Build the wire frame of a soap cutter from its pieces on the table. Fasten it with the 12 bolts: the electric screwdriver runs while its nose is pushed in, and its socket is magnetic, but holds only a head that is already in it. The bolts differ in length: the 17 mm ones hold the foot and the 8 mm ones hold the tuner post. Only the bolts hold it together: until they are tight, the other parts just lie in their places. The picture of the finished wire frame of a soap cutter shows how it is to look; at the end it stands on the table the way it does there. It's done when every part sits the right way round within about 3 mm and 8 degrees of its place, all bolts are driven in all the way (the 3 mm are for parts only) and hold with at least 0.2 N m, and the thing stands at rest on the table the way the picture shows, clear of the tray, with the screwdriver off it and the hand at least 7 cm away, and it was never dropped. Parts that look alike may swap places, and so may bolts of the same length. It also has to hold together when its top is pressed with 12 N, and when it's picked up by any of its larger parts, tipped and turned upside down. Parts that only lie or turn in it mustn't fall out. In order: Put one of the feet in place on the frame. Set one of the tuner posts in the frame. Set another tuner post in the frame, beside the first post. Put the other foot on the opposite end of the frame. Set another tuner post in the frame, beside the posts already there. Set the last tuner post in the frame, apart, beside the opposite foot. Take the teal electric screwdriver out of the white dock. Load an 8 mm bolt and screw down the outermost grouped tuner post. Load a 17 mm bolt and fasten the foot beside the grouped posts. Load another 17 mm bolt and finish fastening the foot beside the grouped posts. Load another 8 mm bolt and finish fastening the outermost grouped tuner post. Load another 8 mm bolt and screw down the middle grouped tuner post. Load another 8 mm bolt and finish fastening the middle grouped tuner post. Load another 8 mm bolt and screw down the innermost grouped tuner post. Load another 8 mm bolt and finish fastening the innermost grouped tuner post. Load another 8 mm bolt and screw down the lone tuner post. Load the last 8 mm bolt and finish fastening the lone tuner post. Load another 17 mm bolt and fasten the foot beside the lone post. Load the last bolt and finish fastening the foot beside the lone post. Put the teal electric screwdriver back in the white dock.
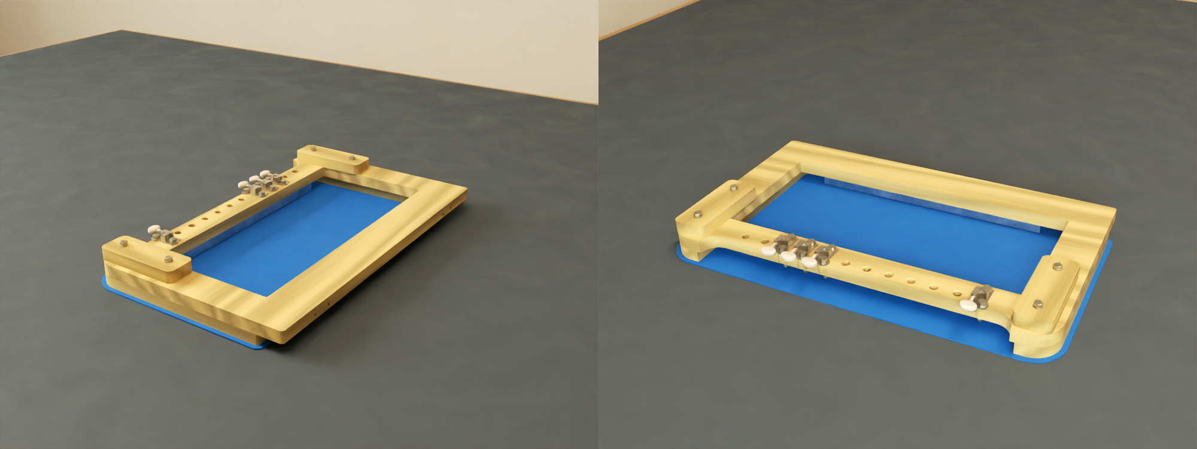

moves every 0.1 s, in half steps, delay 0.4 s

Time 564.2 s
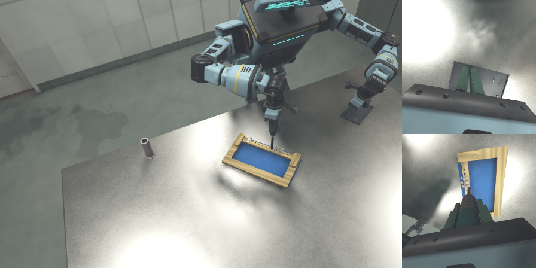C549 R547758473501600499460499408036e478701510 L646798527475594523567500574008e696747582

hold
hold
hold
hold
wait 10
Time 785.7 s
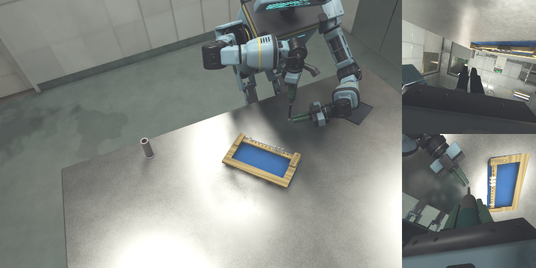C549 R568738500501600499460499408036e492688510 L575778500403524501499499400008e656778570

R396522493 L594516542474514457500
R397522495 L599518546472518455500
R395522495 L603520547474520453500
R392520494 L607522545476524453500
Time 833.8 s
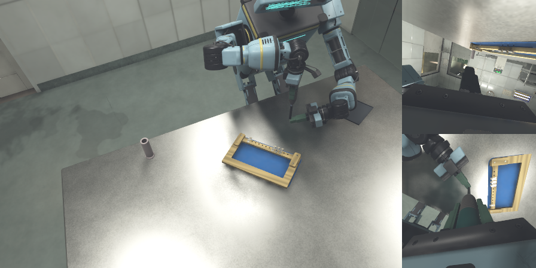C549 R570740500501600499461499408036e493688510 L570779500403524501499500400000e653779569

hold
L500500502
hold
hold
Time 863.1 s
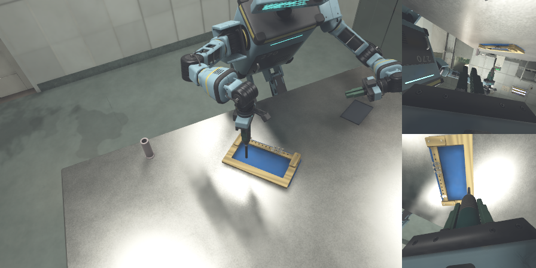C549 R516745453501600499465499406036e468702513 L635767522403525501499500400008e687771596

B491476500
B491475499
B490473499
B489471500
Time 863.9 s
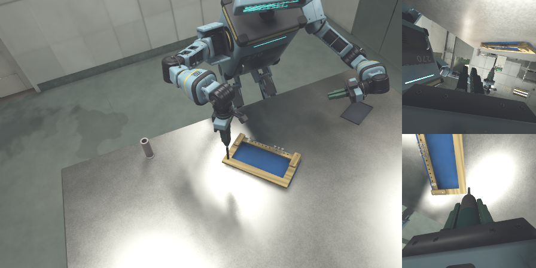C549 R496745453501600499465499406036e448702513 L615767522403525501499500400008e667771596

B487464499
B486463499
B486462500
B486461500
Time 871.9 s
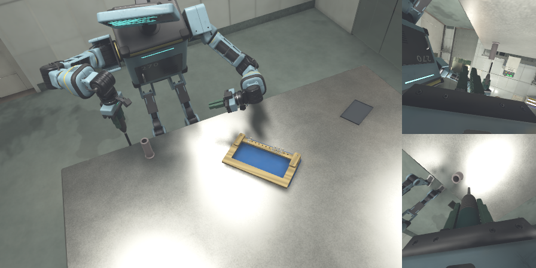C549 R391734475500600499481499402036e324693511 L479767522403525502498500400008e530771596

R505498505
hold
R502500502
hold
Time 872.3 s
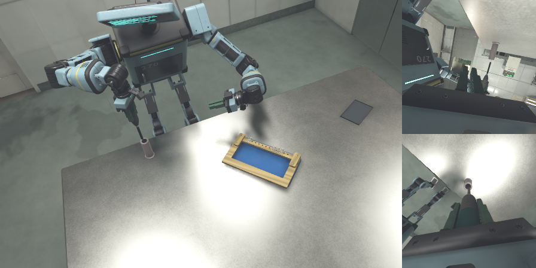C549 R401735482501600500481500402036e330692510 L479767522403525502498500400008e530771596

hold
hold
hold
hold
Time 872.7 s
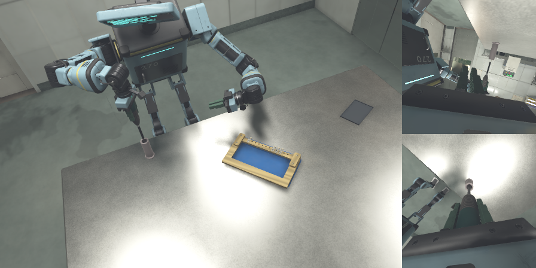C549 R402735482501600500481500402036e330691510 L479767522403525502498500400008e530771596

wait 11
R500500500
R500504500
R500514500
R500522500
R498526498
R498526498
R498532500
R498540500
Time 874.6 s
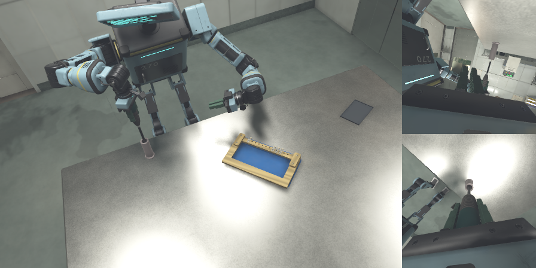C549 R402736482501600500482500402036e330692510 L479767522403525502498500400008e530771596

R498548500e496516497
R500556500
R500556500
R500554498
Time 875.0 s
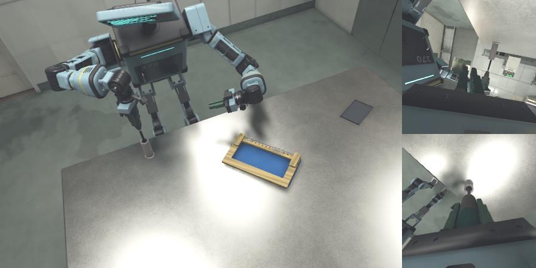C549 R402743482501600500482500402036e329695509 L479767522403525502498500400008e530771596

R500548500
R500538500
R500526500e500506498
R500518500
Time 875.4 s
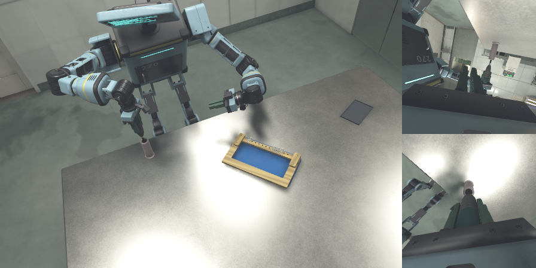C549 R401755482501600500482500402036e328700508 L479767522403525502498500400008e530771596

R502510502
R500508502
hold
hold
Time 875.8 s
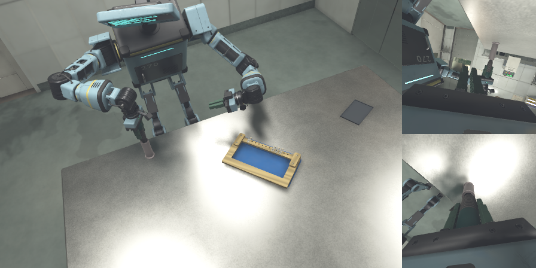C549 R402764482501600500482500402036e328704506 L479767522403525502498500400008e530770596

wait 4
R500502498500500500526
hold
hold
hold
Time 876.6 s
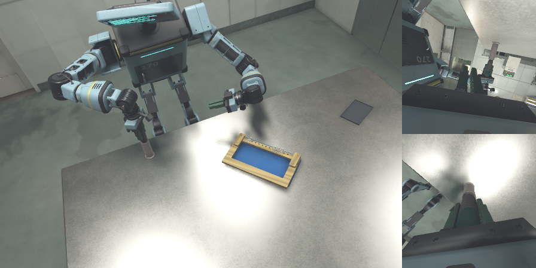C549 R402765482501600500482500402036e328704506 L479767522403525502498500400008e530771596

hold
R502498502
R502494502
R500484500
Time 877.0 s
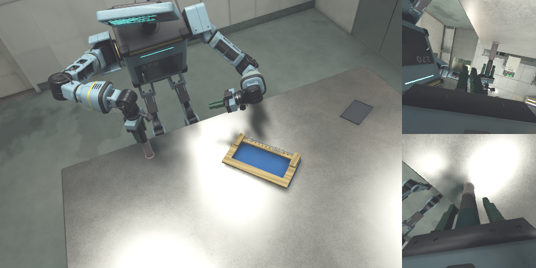C549 R402765482501600500482500402062e328705506 L479767522403525502498500400008e530771596

R500472500
R500450500
R502428498e503466510
R500414498
R500408500
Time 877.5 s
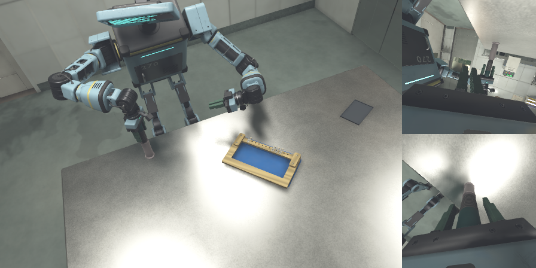C549 R402764482501600500482500402062e328704506 L479767522403525502498500400008e530771596

R502412502
R502426502e509464511
R500446502
R500464502
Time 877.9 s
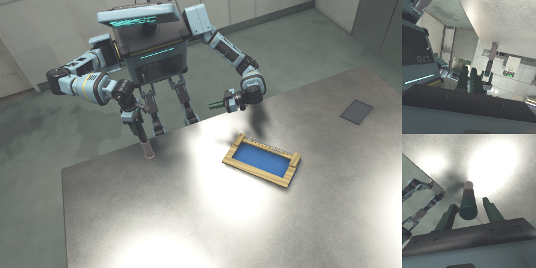C549 R402748482501600500482500402062e329696509 L479767522403525502498500400008e530771596

R500484500
R500494500
hold
R500500500
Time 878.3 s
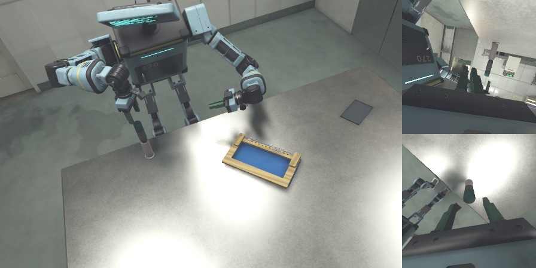C549 R402733482501600500482500402062e331690510 L479767522403525502498500400008e530771596

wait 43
L500500500500500500540
L500500500500500500540
L500500500500500500540
L500500500500500500531
hold
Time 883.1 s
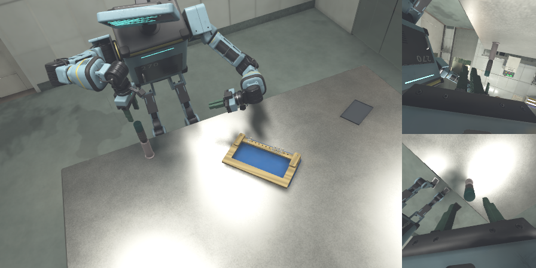C549 R402732482501600500481500402062e331690510 L479767522403525502498500400008e530771596

hold
hold
hold
hold
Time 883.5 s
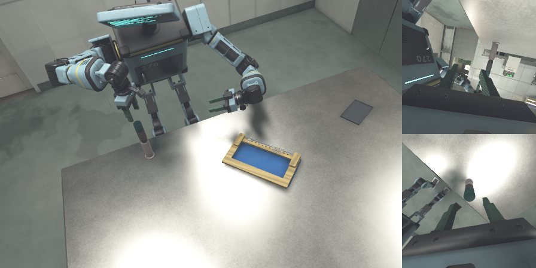C549 R402732482501600500481500402062e331690510 L479767522403525502498500400057e530771596

hold
hold
hold
hold
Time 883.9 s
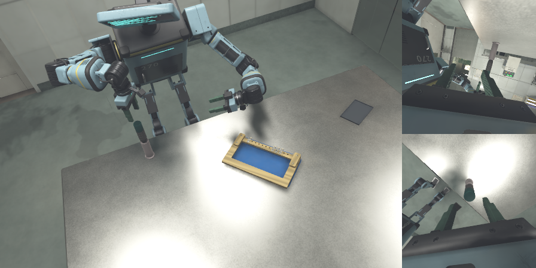C549 R402732482501600500481500402062e331690510 L479767522403525502498500400060e530771596

hold
hold
hold
hold
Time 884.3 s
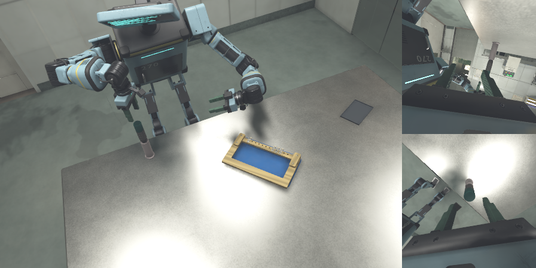C549 R402732482501600500481500402062e331690510 L479767522403525502498500400060e530771596

done
